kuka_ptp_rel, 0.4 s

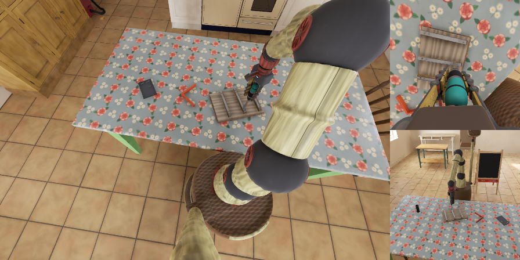R joints 36 3 31 101 0 47 46, 426 -287 934, -2 0 -100, -99 -15 2, 34. Torso joints 155. Base. Camera 32 169 1623, 38 -13 -91, -31 -95 0

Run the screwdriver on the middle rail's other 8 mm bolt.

PTP_REL {A1 -0.15, A2 -0.14, A3 0.14, A4 0.26, A5 0.00, A6 -0.26, A7 0.15}
GRIP(0.0)
